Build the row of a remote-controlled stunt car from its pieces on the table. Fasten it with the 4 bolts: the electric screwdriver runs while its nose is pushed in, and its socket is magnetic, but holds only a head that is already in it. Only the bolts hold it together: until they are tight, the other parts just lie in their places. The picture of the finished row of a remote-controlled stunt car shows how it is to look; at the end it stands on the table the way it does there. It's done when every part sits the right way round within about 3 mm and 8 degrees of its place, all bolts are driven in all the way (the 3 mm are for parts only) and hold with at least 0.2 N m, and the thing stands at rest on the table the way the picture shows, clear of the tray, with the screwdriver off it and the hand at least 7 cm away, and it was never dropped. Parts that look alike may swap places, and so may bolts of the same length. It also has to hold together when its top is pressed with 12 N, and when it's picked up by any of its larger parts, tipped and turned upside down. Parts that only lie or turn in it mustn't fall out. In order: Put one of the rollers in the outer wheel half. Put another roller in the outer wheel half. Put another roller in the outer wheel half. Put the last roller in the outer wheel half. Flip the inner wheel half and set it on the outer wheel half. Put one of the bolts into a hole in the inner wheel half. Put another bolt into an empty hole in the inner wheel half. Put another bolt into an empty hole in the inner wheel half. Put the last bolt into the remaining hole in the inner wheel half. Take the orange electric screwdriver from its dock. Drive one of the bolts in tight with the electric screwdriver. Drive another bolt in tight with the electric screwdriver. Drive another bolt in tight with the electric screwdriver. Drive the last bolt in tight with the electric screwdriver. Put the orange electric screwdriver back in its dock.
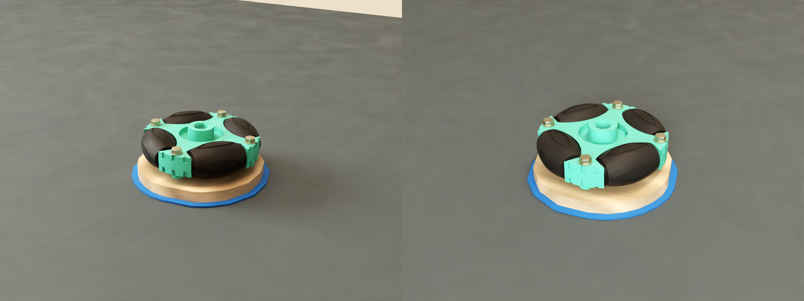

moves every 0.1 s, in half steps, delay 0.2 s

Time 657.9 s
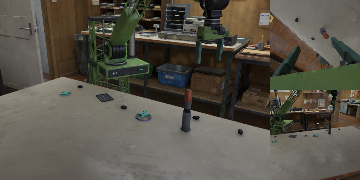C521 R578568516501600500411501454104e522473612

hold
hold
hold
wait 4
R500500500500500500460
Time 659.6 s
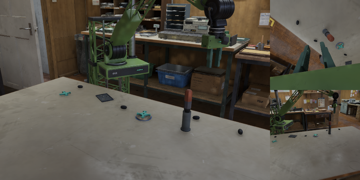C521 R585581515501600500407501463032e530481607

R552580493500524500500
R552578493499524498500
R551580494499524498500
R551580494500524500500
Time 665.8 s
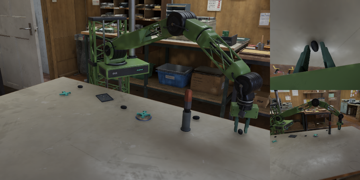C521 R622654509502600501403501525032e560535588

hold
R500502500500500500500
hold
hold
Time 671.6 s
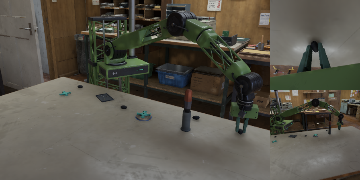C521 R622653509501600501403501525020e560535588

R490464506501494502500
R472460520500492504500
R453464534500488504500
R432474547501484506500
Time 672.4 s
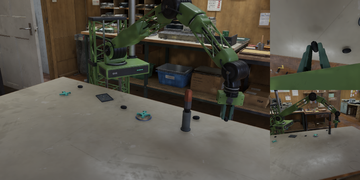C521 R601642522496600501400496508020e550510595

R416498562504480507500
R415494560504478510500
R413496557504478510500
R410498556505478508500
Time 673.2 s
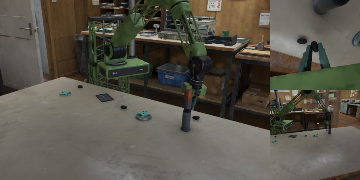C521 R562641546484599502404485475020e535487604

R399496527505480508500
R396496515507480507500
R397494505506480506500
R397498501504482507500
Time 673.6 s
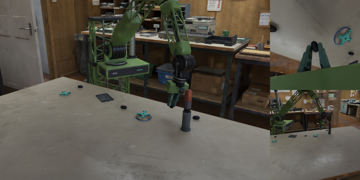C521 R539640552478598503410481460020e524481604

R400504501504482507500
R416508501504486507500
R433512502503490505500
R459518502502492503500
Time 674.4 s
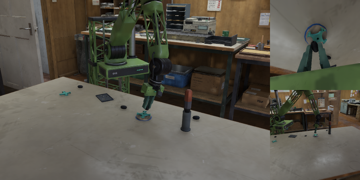C521 R511645553472596503419479445020e511481598

R500502500
hold
hold
hold
hold
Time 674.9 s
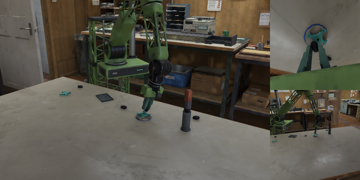C521 R511646553472596503419479445020e511481597

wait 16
R504504502501498502500
R508508505
R511510503503498501500
R509510499503496501500
R508510497
R505508497
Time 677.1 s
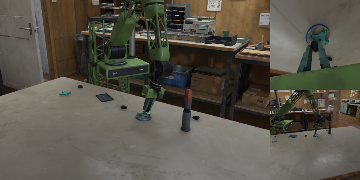C521 R513648553472596504420479443020e513483596

R502506496
R502506496
R502506496495500496500
R501508497488500491500
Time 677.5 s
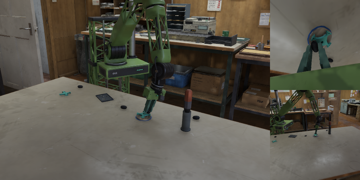C521 R514649552471596504421479442020e514485595

R501506497481500488500
R501506497477500486500
R501504497484500489500
R500502500495500496514
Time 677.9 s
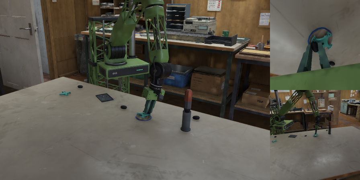C521 R514651552478597494420478445020e512482597

R499500498500500500508
hold
hold
hold
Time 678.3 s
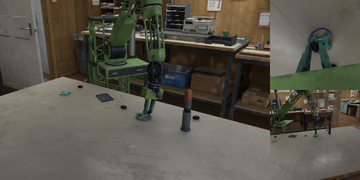C521 R514651552481598489419478446028e511481597

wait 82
R500498500
R498492501
R498484501
R504474500500496500500
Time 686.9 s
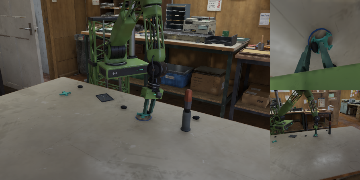C521 R514651552481598489419478446028e511481598

R513468499502492499504
R533468496505486497500
R556472491507482496500
R577484492508476497500
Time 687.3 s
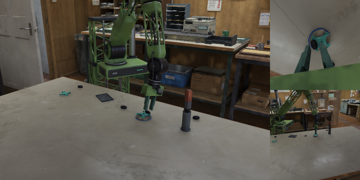C521 R516645551482598489421479442032e511476602

R588492490508470495500
R590500489508470495500
R587502488508470495500
R587506488507470493500
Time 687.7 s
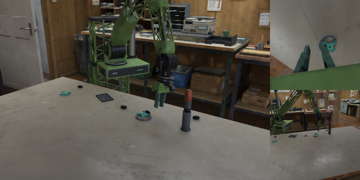C521 R533641549487599492434486427032e519478604

R585506485506470491500
R586504487507468493500
R588502486507468493500
R588504486506470491500
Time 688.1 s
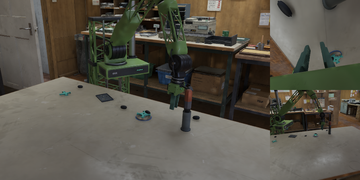C521 R553642546493600496452493412032e528483604

R584510488505472492500
R572516491503478493500
R555518494501484494500
R530520495502490496500
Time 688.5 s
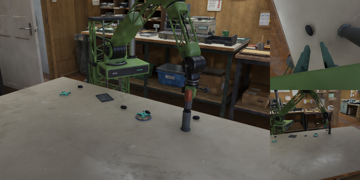C521 R572644544499600499473499404032e537489603

R515518498501494497500
R506514499
R503510501
R500506500
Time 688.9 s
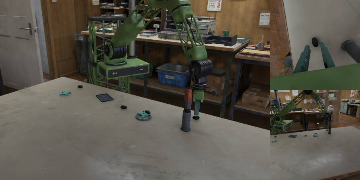C521 R578648543501600500480500402032e540493602

hold
hold
hold
hold
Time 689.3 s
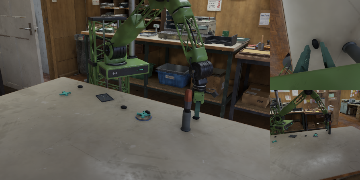C521 R578649543501600500480500402032e540493601

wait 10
R500502500
R500506500500498496500
R499510498499498494500
R497516499
R498520501501500497500
R497516499
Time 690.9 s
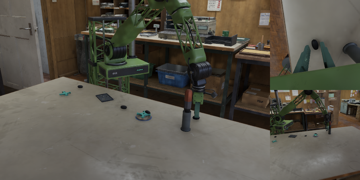C521 R578651543504600500481500402032e539494600

R497508499499500498500
R500506500
R500504500
R500502500
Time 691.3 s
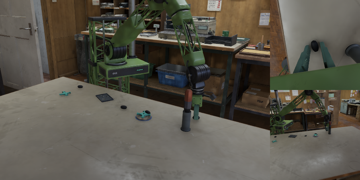C521 R578654543505600499481500402032e539496599

R500500500500500500481
hold
hold
hold
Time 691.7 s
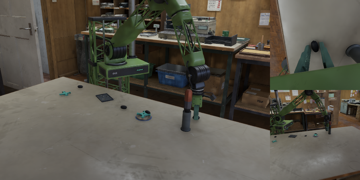C521 R578654543505600499481500402020e539496599

hold
hold
R500500500500500500504
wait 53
R500494500
R500486500
R498476501501498502500
R496468500501494502500
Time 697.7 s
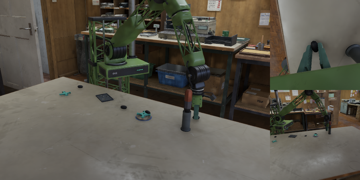C521 R578653543505600499481500402020e539495600

R486456500500490504500
R470442497501486506500
R454432498503482508500
R437428501504478510500
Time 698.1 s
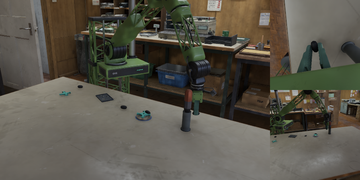C521 R575645543503600500486500401020e535488603

R427430503505476511500
R421434502505474511500
R416442501505474511500
R409454502507474512500
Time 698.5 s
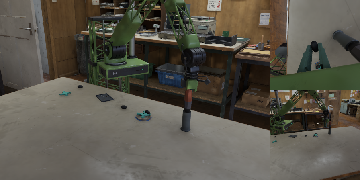C521 R561629543496600502504502400020e525477608

R405478502507472512500
R401504500507472512500
R405530498507474512500
R412550498509474511500
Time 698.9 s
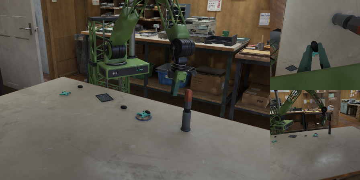C521 R541621543487599505524508403020e515472608

R417562500509474511500
R419564498508476509500
R431562498507480507500
R450554498504484507500
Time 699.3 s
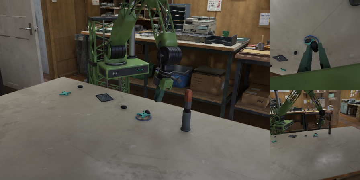C521 R521633542478597508542517411020e510478599

R471544502503488505500
R485534502502492503500
R493524500
R497518499
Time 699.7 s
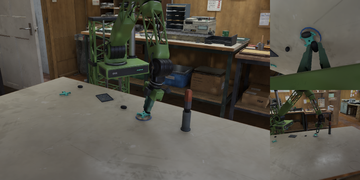C521 R512644542473596509551522417020e509484593

R500510500
hold
hold
hold
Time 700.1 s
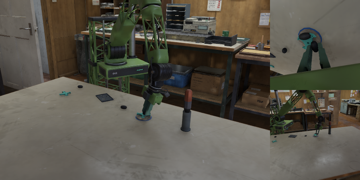C521 R511647542473596509551522417020e509486592

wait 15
R500504500501500502500
R501508502501502502500
R504510502
R504508502498500501500
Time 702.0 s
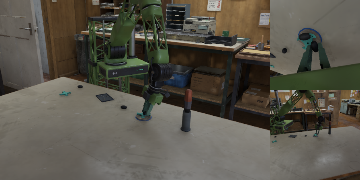C521 R511648542472596509550523417020e510487591

R503508501
R503508501
R503506501504500495500
R504504502507500489500
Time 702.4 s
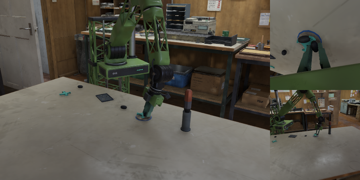C521 R512650543472596509550522416020e511488591

R501506502512500481500
R502506503517500478500
R501504502513500483500
R501502502505500492515
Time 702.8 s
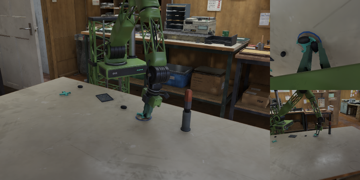C521 R513651543484597517553523419020e505489588

R501500502501500497508
R500500500
hold
hold
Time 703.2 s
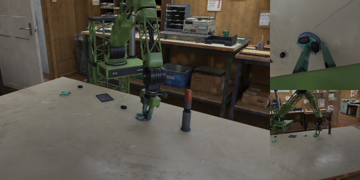C521 R513651543487597519554523419028e504489587

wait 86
R500496500
R500488500
R500480500
R500470500
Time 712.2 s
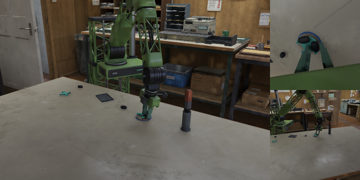C521 R513651543487597519554523419028e504488588

R500464500500500500504
R499466498
R499474498
hold
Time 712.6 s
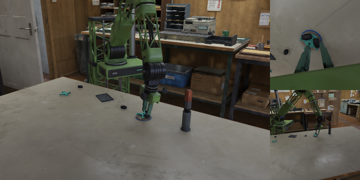C521 R513644543488597519554522419032e502484592

hold
hold
hold
hold
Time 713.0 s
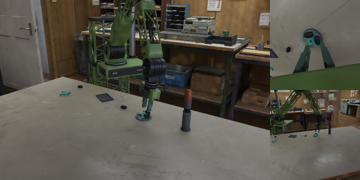C521 R513642543487597519554523419032e502483592

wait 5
B501501498
B505503493
B511505486
B517509478
B523513470
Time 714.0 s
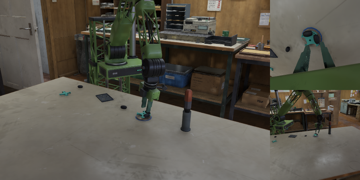C521 R511641540488597519552522418032e501483590

B528517463
B533521456
B537524450
B541529445
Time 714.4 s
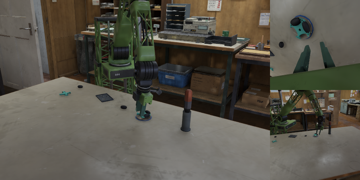C521 R501641528490597520543522412032e497483578

B543534440
B545540436
B547544433
B547548430
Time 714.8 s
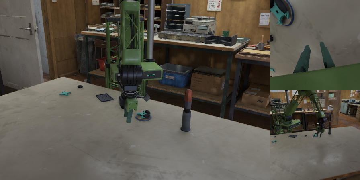C521 R485641511494597522526523406032e491483562

B545552428
B542555427
B539558428
R500498500 B536560428
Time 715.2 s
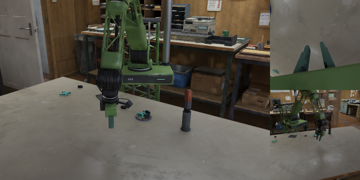C521 R467642499499597523505523403032e484483547

B532560429
B527559432
B522556435
B518553439
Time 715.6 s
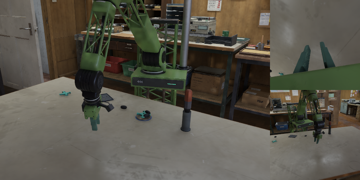C521 R452641497504597522484523404032e478483540

B514550443
B510545448
B507539454
B505533461
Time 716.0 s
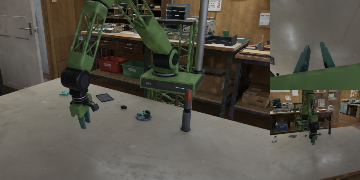C521 R441641502508597521467523408032e475483540

B503528468
B502522475
B501515482
B500508490
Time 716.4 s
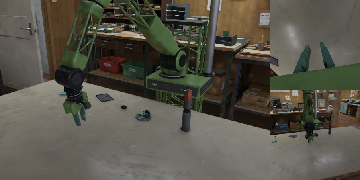C521 R436641507510597520458522412032e474483542

B500503496
B500505494
B500511487
B501518478
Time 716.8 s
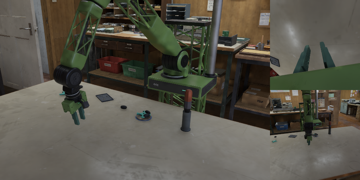C521 R435641509510597520455523413032e473483543

B501525470
B499532462
B498538455
B497544449
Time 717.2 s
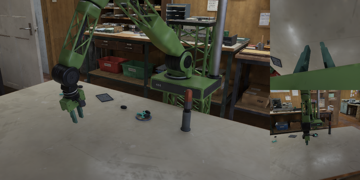C521 R432641516512597519448523418032e473483546

B495549444
B492554439
B488558434
B485561430
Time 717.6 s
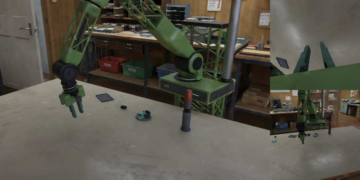C521 R429641531515597517435523428032e475483553

B481564428
B476565426
B472564425
B469562424
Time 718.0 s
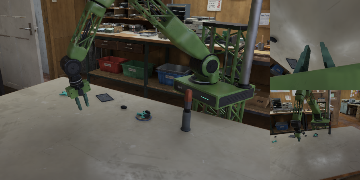C521 R435641554519597513420523444032e485483566

B465560425
B462556427
B462552430
B462547433
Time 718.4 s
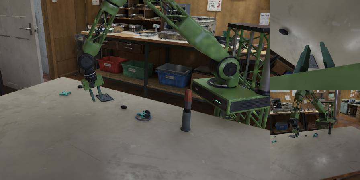C521 R452641581521597508410523464032e502483581

B461540437
B463535442
B467530448
B470524455
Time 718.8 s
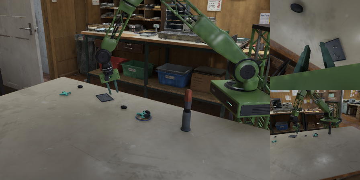C521 R472641605522597504404522482032e522483595

B473519461
B478515468
B484511476
B489507484
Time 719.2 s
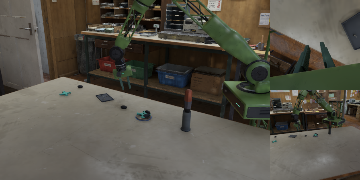C521 R489641620522597501403522494032e537483605

B494503492
hold
hold
hold
